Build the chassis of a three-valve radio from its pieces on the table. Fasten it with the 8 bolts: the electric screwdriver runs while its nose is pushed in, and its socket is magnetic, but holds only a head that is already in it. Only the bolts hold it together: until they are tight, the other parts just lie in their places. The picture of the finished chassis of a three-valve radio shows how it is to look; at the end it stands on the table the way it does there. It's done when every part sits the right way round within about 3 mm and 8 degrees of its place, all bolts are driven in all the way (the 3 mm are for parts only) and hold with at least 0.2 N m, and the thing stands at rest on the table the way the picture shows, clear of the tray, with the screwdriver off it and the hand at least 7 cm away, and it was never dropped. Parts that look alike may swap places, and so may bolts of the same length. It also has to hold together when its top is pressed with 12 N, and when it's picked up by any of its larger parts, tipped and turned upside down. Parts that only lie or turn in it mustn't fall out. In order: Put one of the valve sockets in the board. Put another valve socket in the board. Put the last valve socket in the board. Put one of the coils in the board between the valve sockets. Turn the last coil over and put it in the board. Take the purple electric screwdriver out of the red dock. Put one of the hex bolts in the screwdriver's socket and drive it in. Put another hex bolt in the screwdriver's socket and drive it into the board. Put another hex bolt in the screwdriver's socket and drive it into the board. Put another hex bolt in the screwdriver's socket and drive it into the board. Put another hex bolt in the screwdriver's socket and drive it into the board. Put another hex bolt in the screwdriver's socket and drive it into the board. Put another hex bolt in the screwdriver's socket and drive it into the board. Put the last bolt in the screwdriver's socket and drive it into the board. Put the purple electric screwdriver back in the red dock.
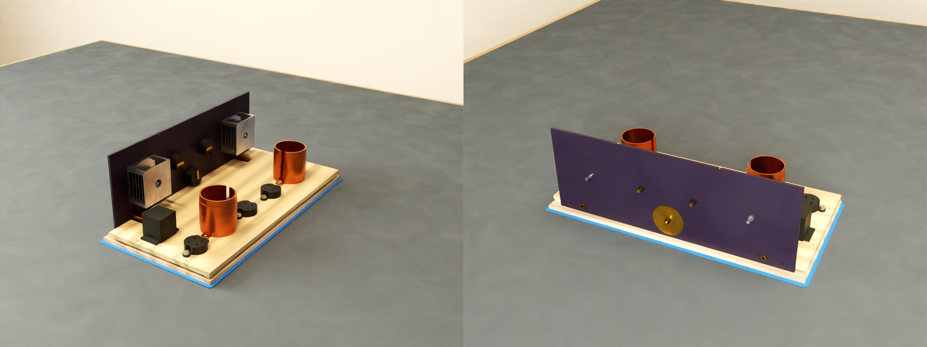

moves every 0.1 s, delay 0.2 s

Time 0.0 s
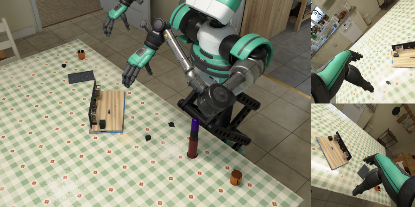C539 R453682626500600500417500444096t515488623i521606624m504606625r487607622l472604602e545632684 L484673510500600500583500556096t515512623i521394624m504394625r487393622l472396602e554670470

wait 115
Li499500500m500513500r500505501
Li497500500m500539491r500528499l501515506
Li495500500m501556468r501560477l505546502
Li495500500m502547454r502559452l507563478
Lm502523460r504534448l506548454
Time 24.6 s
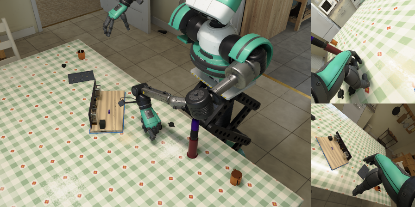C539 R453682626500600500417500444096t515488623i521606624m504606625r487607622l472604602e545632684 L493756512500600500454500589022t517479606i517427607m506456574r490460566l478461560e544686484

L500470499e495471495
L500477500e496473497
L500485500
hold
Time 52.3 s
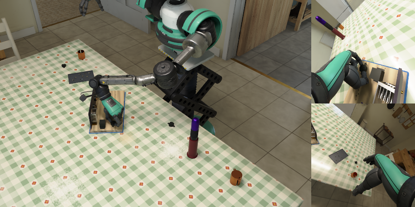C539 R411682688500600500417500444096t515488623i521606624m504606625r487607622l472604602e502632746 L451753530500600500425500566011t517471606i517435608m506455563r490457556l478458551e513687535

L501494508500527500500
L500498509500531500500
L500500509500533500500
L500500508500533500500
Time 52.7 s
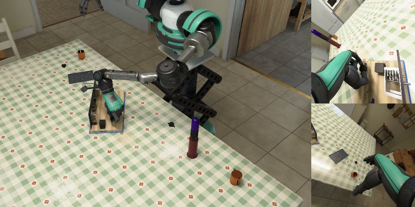C539 R411682688500600500417500444096t515488623i521606624m504606625r487607622l472604602e502633746 L451750533500600500458500591011t517471606i517435608m506455563r490457556l478458551e518684530

L500500508500532500500e515489488
L499500509500532500500
L499499509500532500500
L500500509500532500500
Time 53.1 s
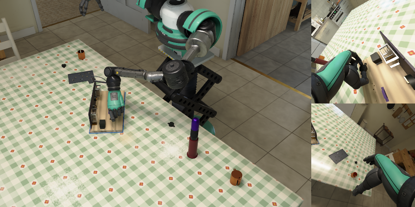C539 R411682688500600500417500444096t515488623i521606624m504606625r487607622l472604602e502632746 L451750537501600500504500600011t517471606i517435608m506455563r490457556l478458551e524680525

L500499509501532500500e519491488
L500500509501532500500
L500500509500532501500
L500499509500532501500e521492491
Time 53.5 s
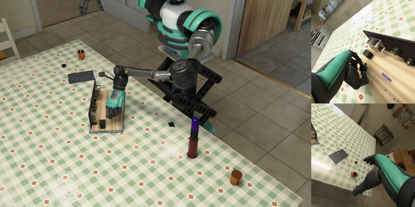C539 R411682688500600500417500444096t515488623i521606624m504606625r487607622l472604602e502633746 L451750541501600500549500587011t517471606i517435608m506455563r490457556l478458551e532677521

L500500509501532500500
L499500508501532500500
L500500508500532500500e518492495
L500500508500532501500
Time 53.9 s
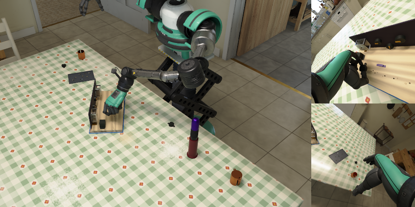C539 R411682688500600500417500444096t515488623i521606624m504606625r487607622l472604602e502633746 L450750544501600500583500555011t517471606i517435608m506455563r490457556l478458551e540674518

L499500509501532501500
L500501509501532500500
L499500508501532500500e503487498
L499500508501532500500
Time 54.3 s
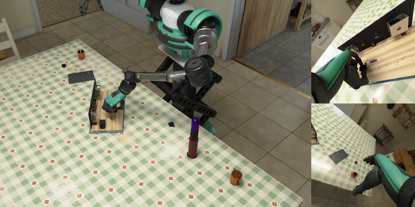C539 R411682688500600500417500444096t515488623i521606624m504606625r487607622l472604602e502632746 L450750548500600499599500517011t517471606i517435608m506455563r490457556l478458551e545671517

L499500508501532500500t500495498
L499499508501531500500
L499499507500529500500
L499500506500526500500
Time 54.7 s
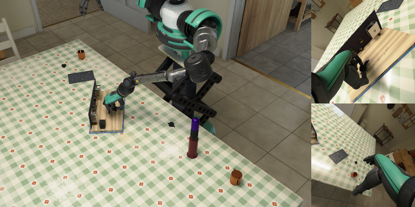C539 R411682688500600500417500444096t515488623i521606624m504606625r487607622l472604602e502632746 L450751551500600500596500471011t517471606i517435608m506455563r490457556l478458551e543665517

L499503505501522500500
L500507505501518500500
L500511504500512500500
L500513502500506500500
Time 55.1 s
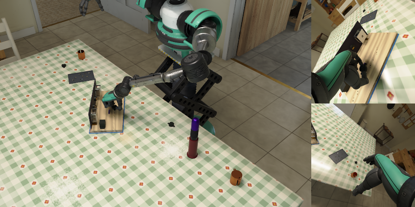C539 R411682688500600500417500444096t515488623i521606624m504606625r487607622l472604602e502632746 L449752554500600500581500442011t517471606i517435608m506455563r490457556l478458551e541668517

L501511500
hold
L500501500
hold
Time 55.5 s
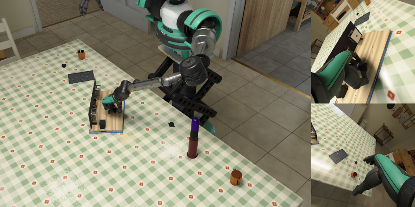C539 R411682688500600500417500444096t515488623i521606624m504606625r487607622l472604602e502632746 L450756554500600500578500438011t517471606i517435608m506455563r490457556l478458551e540671518

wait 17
Lt501495497
hold
hold
hold
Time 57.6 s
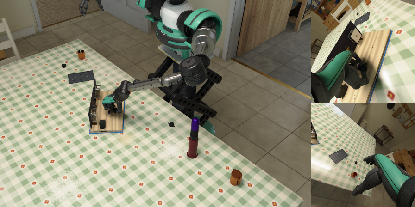C539 R411682688500600500417500444096t515488623i521606624m504606625r487607622l472604602e502632746 L450756554500600500578500438011t518471606i517435608m506455563r490457556l478458551e540671518

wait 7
Lt499495497
hold
hold
hold
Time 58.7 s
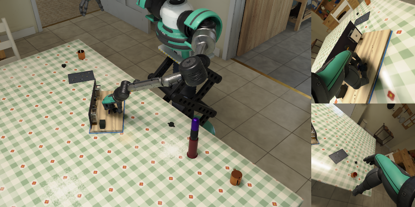C539 R411682688500600500417500444096t515488623i521606624m504606625r487607622l472604602e502632746 L450756554500600500578500438011t517471606i517435608m506455563r490457556l478458551e540671518

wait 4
Lt500495498
hold
hold
hold
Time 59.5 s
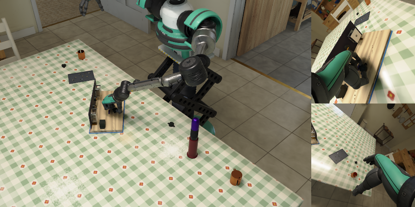C539 R411682688500600500417500444096t515488623i521606624m504606625r487607622l472604602e502632746 L450756554500600500578500438011t517471606i517435608m506455563r490457556l478458551e540671518

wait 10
L500501500
L500503499
L500504499
L500504500
L500504500
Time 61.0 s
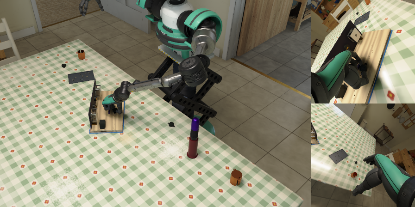C539 R411682688500600500417500444096t515488623i521606624m504606625r487607622l472604602e502632746 L449757554501600500578500438011t517471606i517435608m506455563r490457556l478458551e539672518

L500505500
L500504500
L500499500t501494498i502509497
L501498500
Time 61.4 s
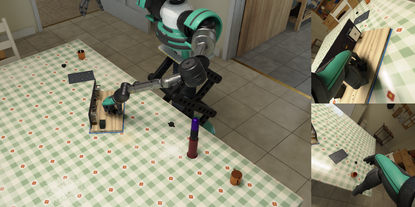C539 R411682688500600500417500444096t515488623i521606624m504606625r487607622l472604602e502632746 L449758554500600500578500438010t517471606i518436607m506455563r490457556l478458551e539673518

hold
hold
Lt500494497
Li501508496
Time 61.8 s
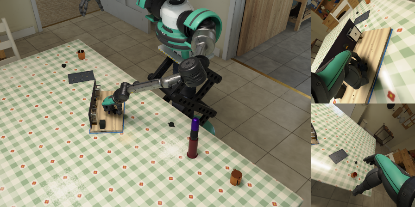C539 R411682688500600500417500444096t515488623i521606624m504606625r487607622l472604602e502632746 L449758554500600500578500438010t518471606i518437608m506455563r490457556l478458551e539673518

hold
hold
hold
hold
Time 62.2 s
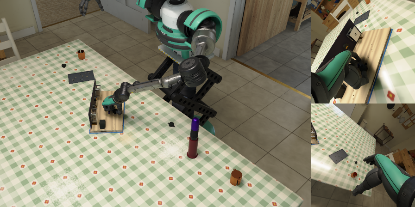C539 R411682688500600500417500444096t515488623i521606624m504606625r487607622l472604602e502632746 L449758554500600500578500438010t517470606i518436608m506455563r490457556l478458551e539673518

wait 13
Lt500495498
hold
hold
hold
hold
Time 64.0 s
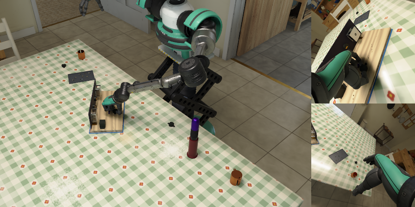C539 R411682688500600500417500444096t515488623i521606624m504606625r487607622l472604602e502632746 L449758554500600500578500438010t517470607i518437608m506455563r490457556l478458551e539673518

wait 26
Li502509495
hold
Lt499495497
hold
hold
hold
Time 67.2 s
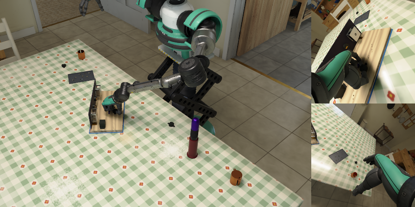C539 R411682688500600500417500444096t515488623i521606624m504606625r487607622l472604602e502632746 L449758554501600500578500438010t517470607i518436608m506455563r490457556l478458551e539673518

hold
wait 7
Lt500495498
hold
Lt500496498i501508496
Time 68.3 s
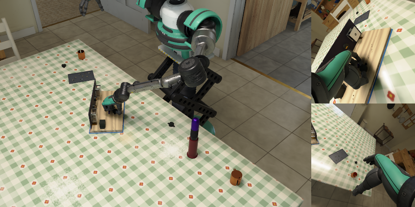C539 R411682688500600500417500444096t515488623i521606624m504606625r487607622l472604602e502632746 L449758554501600500578500438010t517470607i518436608m506455563r490457556l478458551e539673518

Lt500498499i500503499
Lt500501500i500499500
hold
Lt500503500i500498500
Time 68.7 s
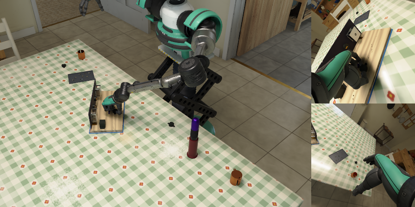C539 R411682688500600500417500444096t515488623i521606624m504606625r487607622l472604602e502632746 L449758554501600500578500438010t517470607i518436608m506455563r490457556l478458551e539673518

Lt500503500i500497500
Lt500505500i500495500m500500501
Li500495500m500501505r500502505l500502504
Li499497500m500502507r500503506l500502506
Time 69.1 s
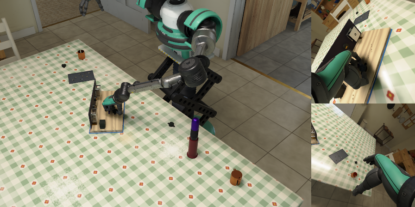C539 R411682688500600500417500444096t515488623i521606624m504606625r487607622l472604602e502632746 L450758554501600500578500438014t517473607i518434608m506455563r490457556l478458551e539673518

Lm500502508r500503507l500502507
Li499500499m500500506r500501505
Lm500499504r500500504l500501503
hold
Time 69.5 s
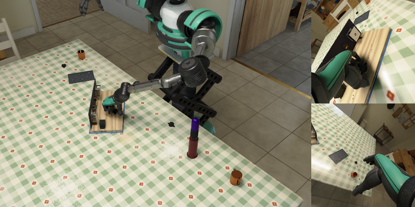C539 R411682688500600500417500444096t515488623i521606624m504606625r487607622l472604602e502632746 L450758554500600500578500438018t517477607i517430608m506457571r490460563l478460557e539673518

hold
Lm500500501
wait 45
L500495500
L501486500
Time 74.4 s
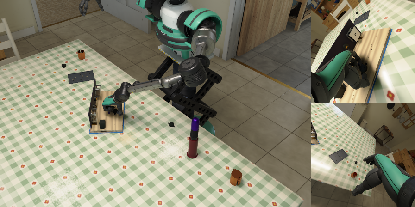C539 R411682688500600500417500444096t515488623i521606624m504606625r487607622l472604602e502632746 L450758554500600500578500438019t517477607i517430607m506456574r490460566l478461559e539673518

L509478497500497500500t499505500i499494500
L523476491500491500500t499507500i499492500
L536480487500487500500
L544486484500484500500
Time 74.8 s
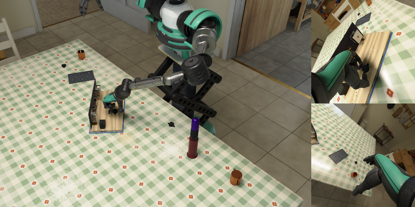C539 R411682688500600500417500444096t515488623i521606624m504606625r487607622l472604602e502632746 L454751553500600500582500442025t516481607i516425608m506456574r490460566l478461559e546668516

L547490483500483500500e556490498
L548491483500482499500
L548492483500482499500
L548492482500482499500
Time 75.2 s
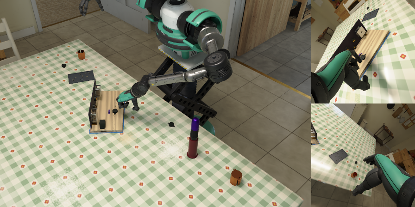C539 R411682688500600500417500444096t515488623i521606624m504606625r487607622l472604602e502633745 L473746546500600500593500464030t516484607i516422608m506456574r490460566l478461559e570664516

L549493481500482499500
L549493481500482499500
L549492481500482499500
L549492482500482499500
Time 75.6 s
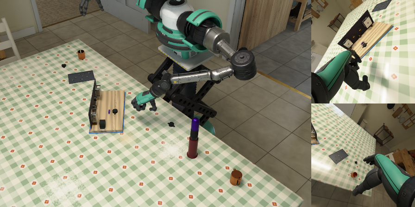C539 R411682688500600500417500444096t515488623i521606624m504606625r487607622l472604602e502633746 L493742539499600500599501490030t516484607i516422608m506456574r490460566l478461559e597669526

L549493482500483499500
L548494482500483499500
L539499485500486499500
L525508490500491499500
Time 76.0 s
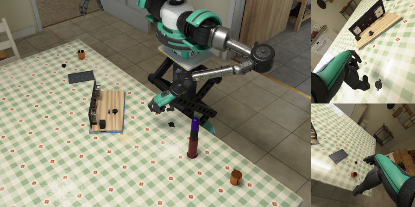C539 R411682688500600500417500444096t515488623i521606624m504606625r487607622l472604602e502633746 L513739532499600500599501515030t516484607i516422608m506456574r490460566l478461559e619671547

L511511495500496499500
L504507497
hold
L500500500500500499500
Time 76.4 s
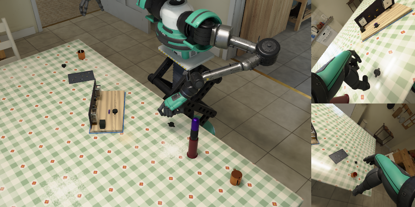C539 R411682688500600500417500444096t515488623i521606624m504606625r487607622l472604602e502633746 L520742529499600500597501524030t516484607i516422608m506456574r490460566l478461559e623670553

hold
hold
hold
hold
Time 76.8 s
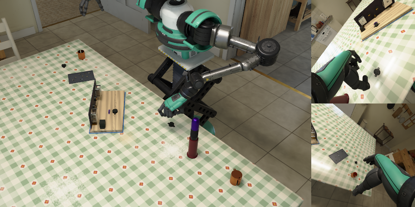C539 R411682688500600500417500444096t515488623i521606624m504606625r487607622l472604602e502633746 L520742529500600500597500524030t516484607i516422608m506456574r490460566l478461559e622670552

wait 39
L500500500500501500500t500498500i500503500
L500502501500506500500t501496500i501505500e499501499
Re500497501 L500504501500513500500t500498500i500501500
L500506502500521500500t500497499i500503499m500500499r500500499e494496490
Re500496501 L500506502500527500500t500494499i500505499m500500497r500500497l501499498
L501509503501530500500t501493498i501507498l501499497e489503485
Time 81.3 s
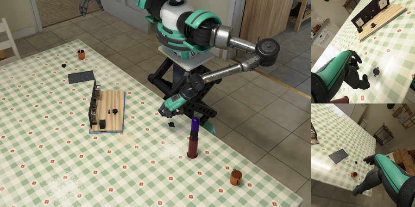C539 R411681688500600500417500444096t515488623i521606624m504606625r487607622l472604602e502633746 L520743530500600500599500511025t516481607i516425608m506456574r490460566l478461559e621669550

Re500497501 L499506502500530501500t501494499i501506499m500500497r500500497
L500509503500531500500t500503501i499497501m500500502r500500502l500500502e485506481
L499507503500531500500i499496502m500500503r500500502l500501502
L500510504500531500500t500505501r500499503l500500502
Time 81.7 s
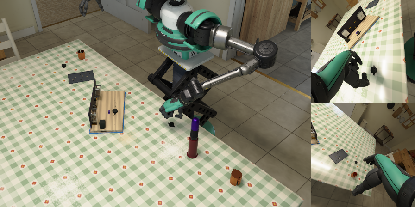C539 R411681687500600500417500444096t515488623i521606624m504606625r487607622l472604602e502632746 L520746531500600500595500469015t517474605i517432606m506456571r490460562l479460556e616669543

L500508503500530500500r500500502l500500501
L500508502500530500500
L500508502500531500500
L500508503500531500500
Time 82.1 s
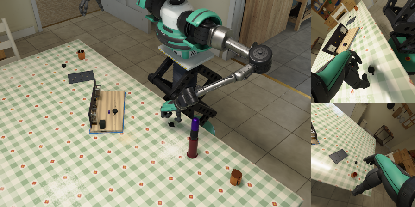C539 R411682688500600500417500444096t515488623i521606624m504606625r487607622l472604602e502633746 L520750532500600500568500427022t517479606i517427608m506456574r490460566l479461559e607669533

L500508504500530500500
L500508504500530500500
L500509503500529499500
L500511502500522499500
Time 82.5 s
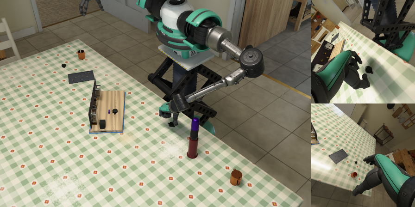C539 R411682688500600500417500444096t515488623i521606624m504606625r487607622l472604602e502633746 L520753533500600500535500406022t517479606i517427608m506456574r490460566l479461559e596668525

L500512501500513500500
L500508501500506500500
hold
hold
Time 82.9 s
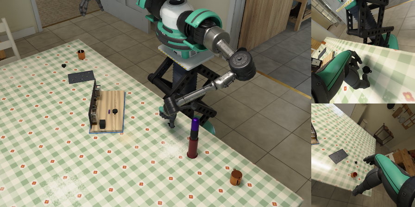C539 R411682688500600500417500444096t515488623i521606624m504606625r487607622l472604602e502633746 L520758534500600501507501400022t517479606i517427608m506456574r490460566l479461559e588668521

hold
L500500500
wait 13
L500500500
L500502500
L500504500
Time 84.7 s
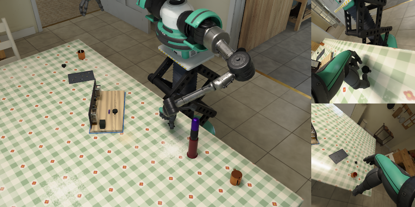C539 R411682688500600500417500444096t515488623i521606624m504606625r487607622l472604602e502633746 L520758534500600500507500400022t517479606i517427608m506456574r490460566l479461559e588668521

L500505500
L500505500
L500504500
L500504500
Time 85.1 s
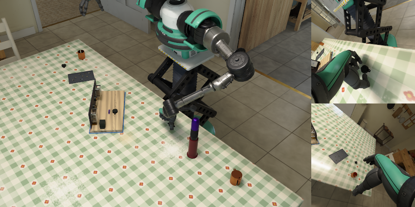C539 R411682688500600500417500444096t515488623i521606624m504606625r487607622l472604602e502633746 L520760534500600501507501400022t517479606i517427608m506456574r490460566l479461559e587668521

L500504500
L500505500
L500504500
L500500500
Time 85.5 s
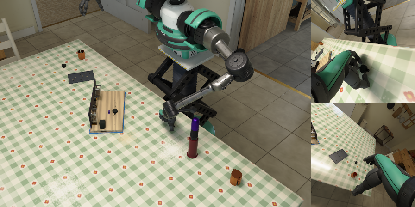C539 R411682688500600500417500444096t515488623i521606624m504606625r487607622l472604602e502633746 L520762534500600501507501400022t517479606i517428608m506456574r490460566l479461559e586669520

hold
Li500499500
Li500499500
hold
hold
Lt500499500
Lt500495500i500505500
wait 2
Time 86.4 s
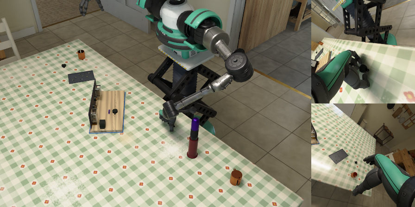C539 R411682688500600500417500444096t515488623i521606624m504606625r487607622l472604602e502633746 L520762534500600501507501400021t517478606i517428607m506456574r490460566l479461559e586669520

Li500505500
Lt500499500
Lt501498500i501505500
Li500500501
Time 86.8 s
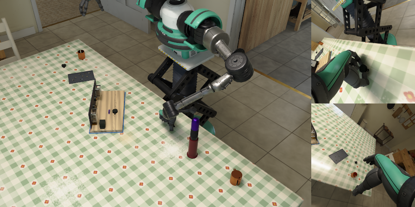C539 R411682688500600500417500444096t515488623i521606624m504606625r487607622l472604602e502633746 L520762534500600501507500400014t517474606i517434608m506456574r490460566l479461559e586669520

Lt500499499i500502499r500500499
Lt500496498i501504498m500500497r500500497l500500498
Lt500494498i501507497
Lt500495498m500500497r500500497l501500497
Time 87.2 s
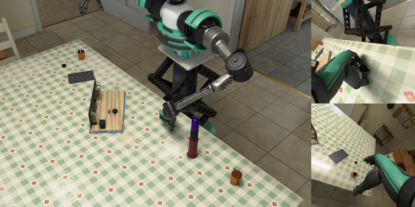C539 R411682688500600500417500444096t515488623i521606624m504606625r487607622l472604602e502633746 L520762534500600501507500400013t517473606i518435608m506456574r490460565l479461559e586669520

Lt500494498i501508497m500500497r500500497
Lm500500497l501500498
Lm500500497r500500497l500500498
Lm500500497l500500498
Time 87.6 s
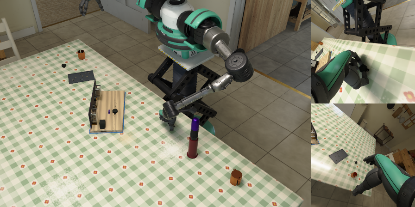C539 R411682688500600500417500444096t515488623i521606624m504606625r487607622l472604602e502633746 L520762534500600500507500400011t517472606i518435608m506456569r490460561l480461556e586669520

Lm500500497r500499497l500500498
Lm500500497r500499497l500499498
Lm500500497l500499498
Lr500499498
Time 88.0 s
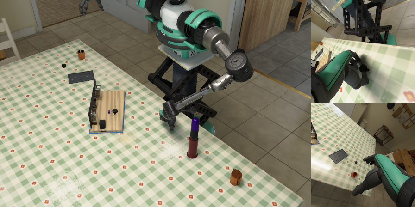C539 R411682688500600500417500444096t515488623i521606624m504606625r487607622l472604602e502633746 L520762534500600501507500400011t517472606i518435608m506456566r490459558l479460553e586669520

Lm500499498l500499499
Lr499499499
Lr499499499
Lr499498499l500499499
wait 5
